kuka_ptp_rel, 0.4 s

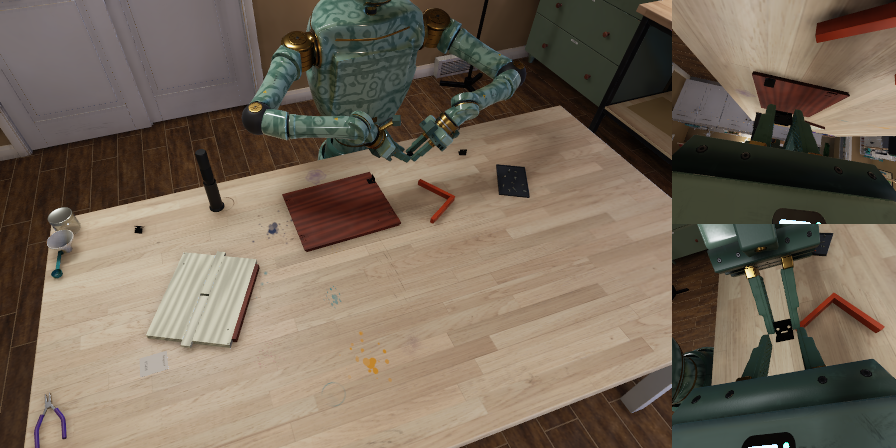R joints 92 43 -86 113 -92 52 -43, 479 -18 129, 0 75 -67, 100 0 0, 36. L joints 83 41 -76 112 112 -60 -13, 480 15 121, -1 -74 -67, 100 -1 0, 24. Torso joints 211. Base. Camera 1460 -558 1030, -64 20 -74, 32 95 -1

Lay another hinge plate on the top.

R: PTP_REL {A1 -0.18, A2 -0.30, A3 -0.13, A4 -0.12, A5 -0.30, A6 -0.24, A7 0.26}
L: GRIP(0.1)
